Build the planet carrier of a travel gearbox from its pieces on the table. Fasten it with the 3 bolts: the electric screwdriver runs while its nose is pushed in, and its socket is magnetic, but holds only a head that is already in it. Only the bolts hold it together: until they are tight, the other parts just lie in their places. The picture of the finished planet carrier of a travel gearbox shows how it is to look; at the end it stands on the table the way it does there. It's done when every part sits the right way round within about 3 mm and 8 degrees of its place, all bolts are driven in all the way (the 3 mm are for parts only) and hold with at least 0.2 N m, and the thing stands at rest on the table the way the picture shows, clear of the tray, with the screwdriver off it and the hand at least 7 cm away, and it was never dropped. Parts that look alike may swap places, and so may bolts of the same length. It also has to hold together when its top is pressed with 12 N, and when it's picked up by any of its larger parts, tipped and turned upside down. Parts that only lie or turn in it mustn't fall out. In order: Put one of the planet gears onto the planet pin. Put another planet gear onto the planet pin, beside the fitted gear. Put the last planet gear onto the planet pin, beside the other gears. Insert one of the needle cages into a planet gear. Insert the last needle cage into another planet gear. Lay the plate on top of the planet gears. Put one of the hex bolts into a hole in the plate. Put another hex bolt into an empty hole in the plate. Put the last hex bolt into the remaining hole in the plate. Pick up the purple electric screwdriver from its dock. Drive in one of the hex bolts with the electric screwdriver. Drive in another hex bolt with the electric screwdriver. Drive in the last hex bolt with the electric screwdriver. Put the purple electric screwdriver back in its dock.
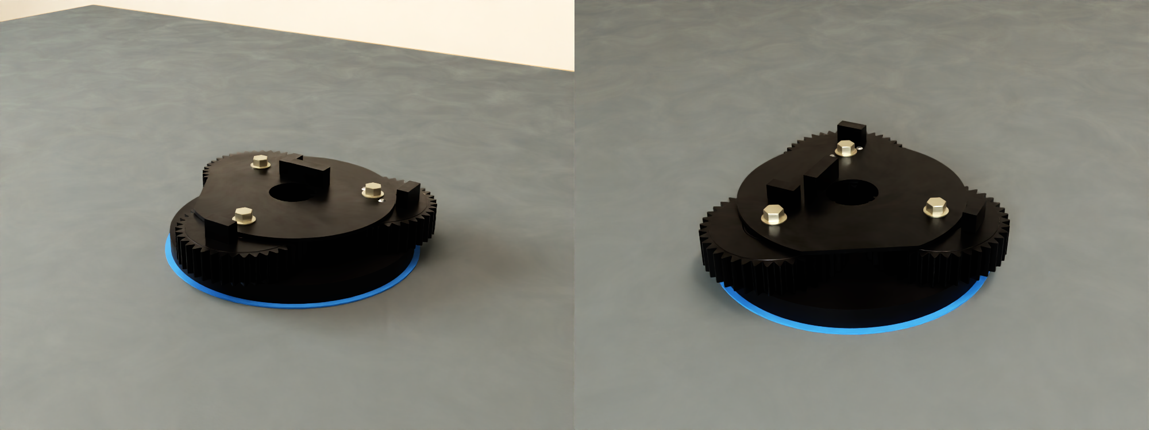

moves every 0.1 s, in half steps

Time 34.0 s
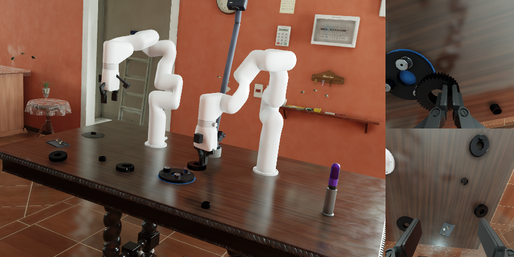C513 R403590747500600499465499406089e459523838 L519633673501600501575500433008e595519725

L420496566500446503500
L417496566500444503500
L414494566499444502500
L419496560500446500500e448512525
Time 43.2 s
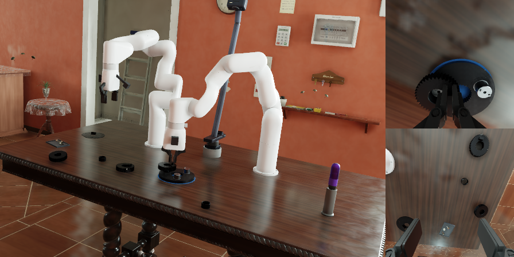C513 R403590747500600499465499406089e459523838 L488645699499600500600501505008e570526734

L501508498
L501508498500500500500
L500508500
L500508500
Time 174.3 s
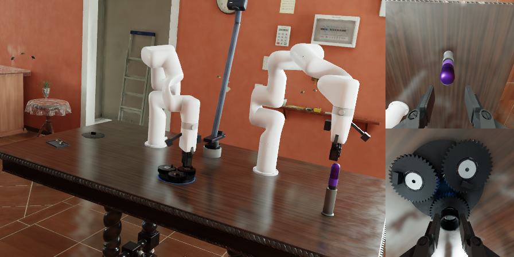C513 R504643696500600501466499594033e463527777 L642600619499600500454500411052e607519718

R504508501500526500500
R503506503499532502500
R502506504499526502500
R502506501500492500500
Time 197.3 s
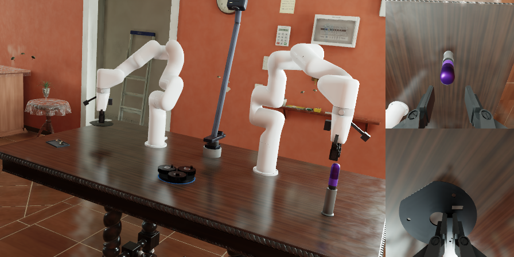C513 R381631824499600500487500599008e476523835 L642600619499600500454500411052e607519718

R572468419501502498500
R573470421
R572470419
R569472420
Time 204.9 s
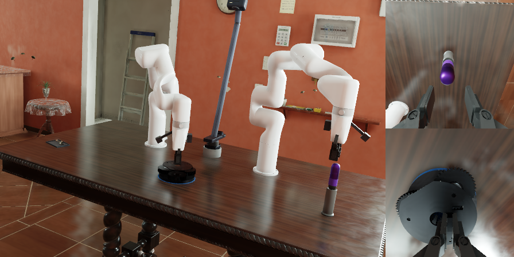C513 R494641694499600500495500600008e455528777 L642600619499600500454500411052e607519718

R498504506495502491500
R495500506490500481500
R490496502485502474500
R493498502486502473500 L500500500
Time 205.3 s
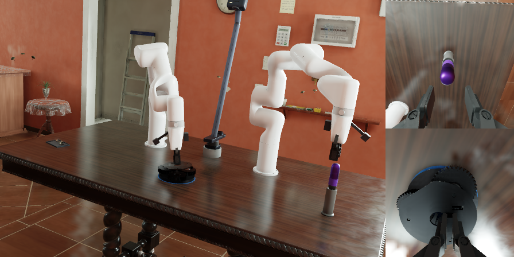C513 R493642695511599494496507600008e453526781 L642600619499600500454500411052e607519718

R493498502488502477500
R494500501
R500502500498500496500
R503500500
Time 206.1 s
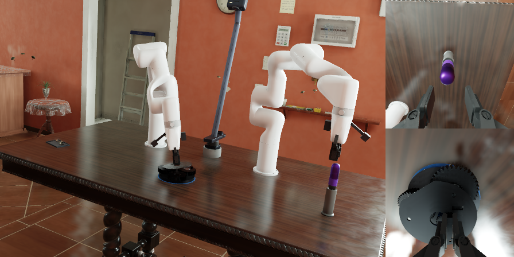C513 R493643695517598489498512599008e452525783 L642600619499600500454500411052e607519718

R507506501498500522500
R506506499498500522500
R504504498499500514500
R501502496
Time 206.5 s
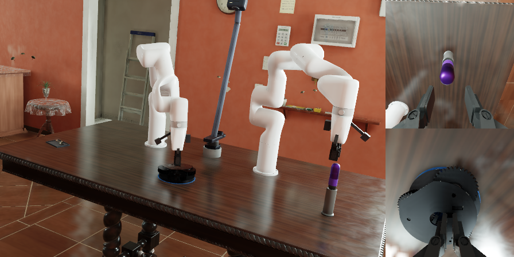C513 R493643695504599488496512599008e456525781 L642600619499600500454500411052e607519718

R499502494
R499502494
R499500494502500501500
R501500493509500502500
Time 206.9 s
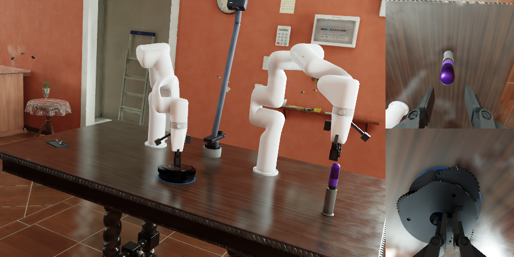C513 R493644694504599489496511599008e456526780 L642600619499600500454500411052e607519718

R501500493513498503500
R501502496515498504500
R501502498509500505500
R502502501503500503500
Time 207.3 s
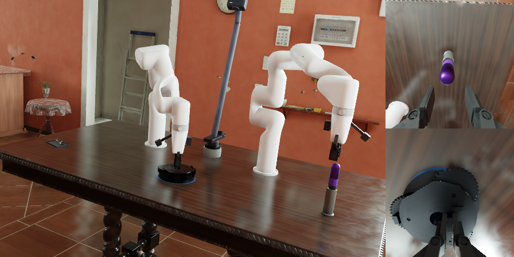C513 R494645694500600500496501600008e455528775 L642600619499600500454500411052e607519718

hold
R502502501
R502502501
R502504501500500500500
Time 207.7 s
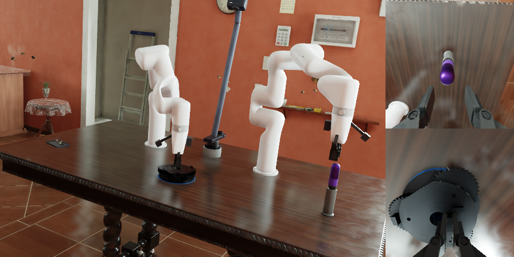C513 R494646694500600499496501600008e455528775 L642600619499600500454500411052e607519718

R502504501
R502506501
R502506501
hold
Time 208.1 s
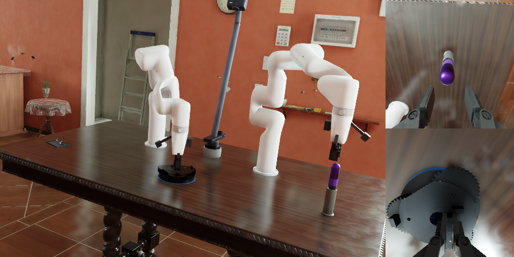C513 R494647694500600499496501600008e455529775 L642600619499600500454500411052e607519718

hold
hold
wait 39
R503504500502500501514
R503504500502500501510
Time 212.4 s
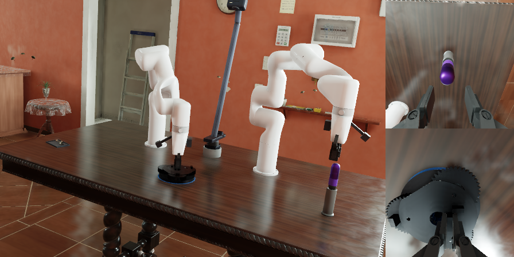C513 R494647694500600500496500600010e455529774 L642600619499600500454500411052e607519718

hold
hold
hold
hold
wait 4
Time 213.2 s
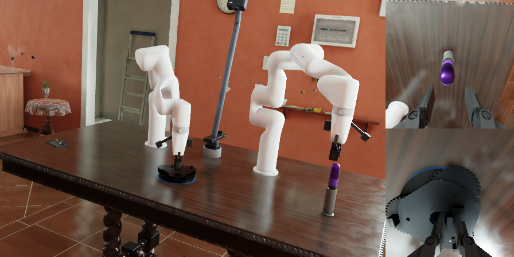C513 R494647694500600500496500600018e456529774 L642600619499600500454500411052e607519718

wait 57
R499500502
R497490500
R497476500
R492460504
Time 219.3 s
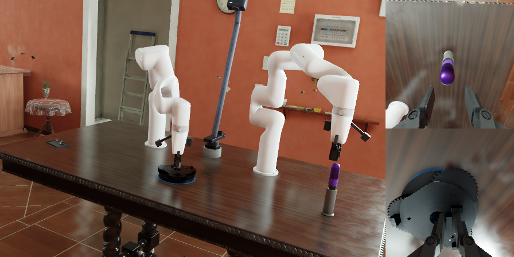C513 R493645694500600500496500600018e456528776 L642600619499600500454500411052e607519718

R480452512500500500505
R455458523500500500500
R436470533
R414482541500500500497
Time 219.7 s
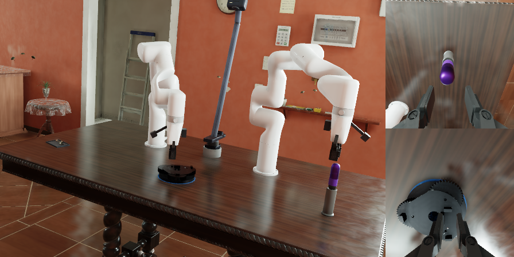C513 R485636699499600500495500600023e457523787 L642600619499600500454500411052e607520718

R407488543
R403494552
R407496550
R407494550
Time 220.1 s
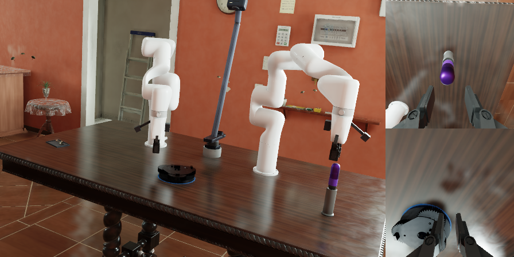C513 R467635708499600499495501600021e462519801 L642600619499600500454500411052e607520718

R405492552
R403494552
R403496552
R404496550
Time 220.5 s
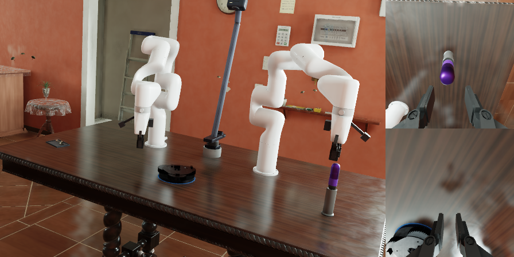C513 R447633719500600499495501600021e466518810 L642600619499600500454500411052e607519718

R407494550
R410494550
R407494550
R408496549
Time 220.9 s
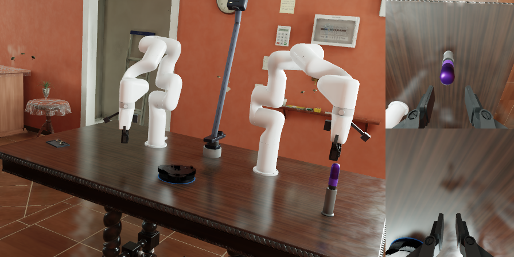C513 R425632731500600499495501600021e467518814 L642600619499600500454500411052e607519718

R404498553
R408496549
R406494547
R405492549
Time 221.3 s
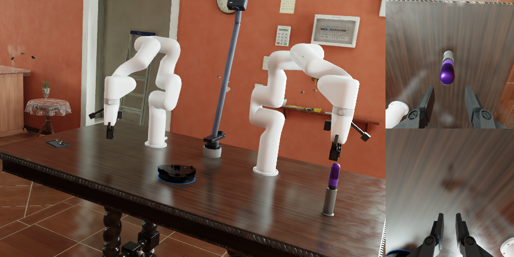C513 R405631743500600499495501600021e465518814 L642600619499600500454500411052e607519718

R408492549
R402490549
R405494549501500498500
R408494546
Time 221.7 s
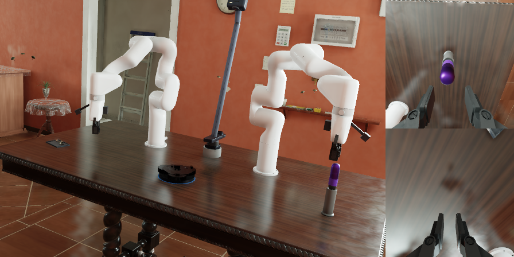C513 R387630752500600499495501600021e459518811 L642600619499600500454500411052e607519718

R408494546
R409494547
R405494552
R410494550
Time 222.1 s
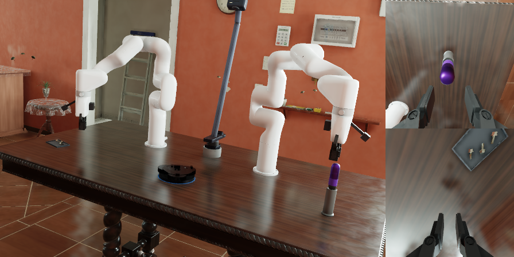C513 R365628764500600499495501600021e449519807 L642600619499600500454500411052e607519718

R405494549
R408498549
R409502547
R425510537
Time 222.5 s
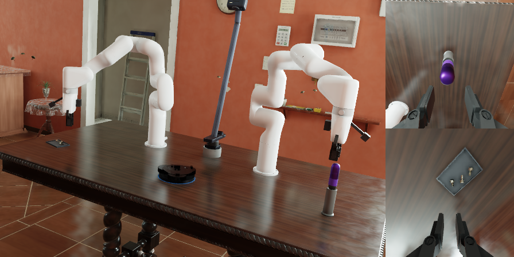C513 R346628775500600500495501600021e438522804 L642600619499600500454500411052e607519718

R441518527
R466526516
R484524507
R496518502
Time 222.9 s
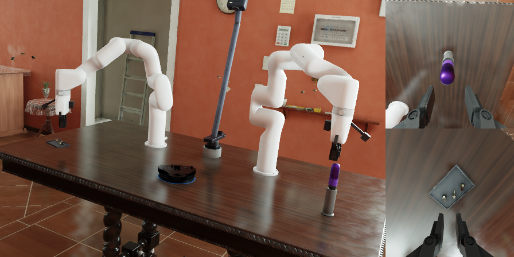C513 R337632779500600500495500600021e430525801 L642600619499600500454500411052e607519718

R500510500
R501506498
hold
hold
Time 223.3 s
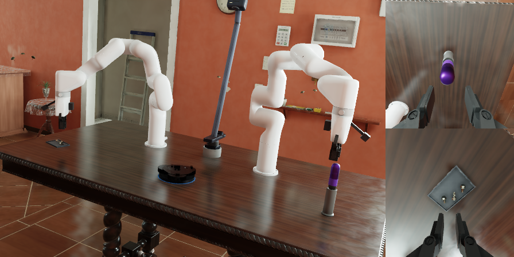C513 R337634779500600500495500600021e430526801 L642600619499600500454500411052e607519718

hold
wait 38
R497502503
R492508506
R484520510e479508503
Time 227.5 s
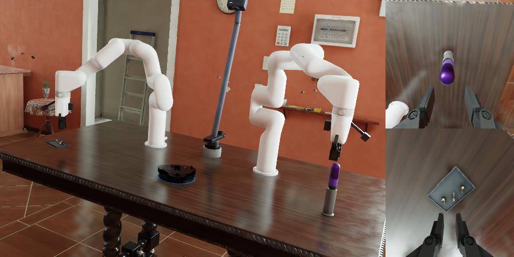C513 R336634779500600500495500600021e429526801 L642600619499600500454500411052e607519718

R477534515
R471546520500498500500
R461552525
R457554524
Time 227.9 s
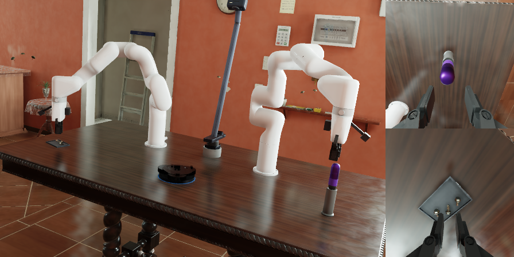C513 R330643783500600500494500600021e421531800 L642600619499600500454500411052e607519718

R468550520500498500500
R476544514
R488530508
R495520503
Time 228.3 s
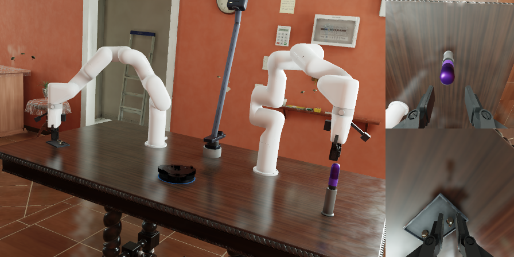C513 R325652787500600500493500600021e413536800 L642600619499600500454500411052e607519718

R500512500
R500508500
hold
R500502500
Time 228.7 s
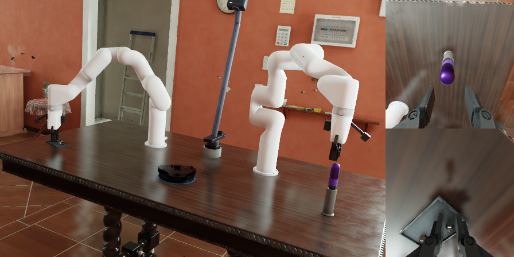C513 R324654787500600500493500600021e413537800 L642600619499600500454500411052e607519718

R500500500499500502479
hold
hold
hold
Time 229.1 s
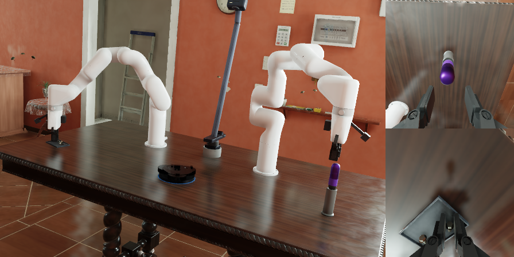C513 R324654787500600499494501600014e413537800 L642600619499600500454500411052e607519718

hold
hold
hold
hold
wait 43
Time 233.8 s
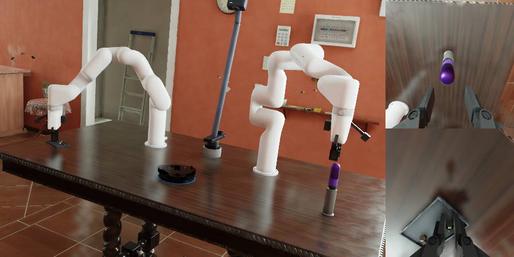C513 R324654787499600499493501600014e413537800 L642600619499600500454500411052e607519718

R500494500
R500482500
R501462498
R504444498
